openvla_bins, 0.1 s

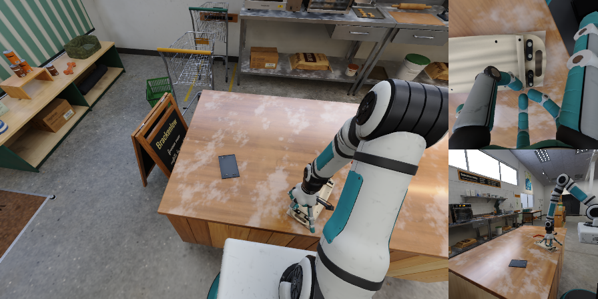R 339 251 884, 4 66 75, -99 -8 12, 16, tips 0 -16 132, 112 -37 130, 9 13 133, -9 13 133, -113 -37 129. Base. Camera 900, 0 -62 -78

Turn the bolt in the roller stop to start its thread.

127 128 130 126 101 97 26 128 128 128 128 128 128 128 128 128 128 128 128 128 128 128 128 128 128
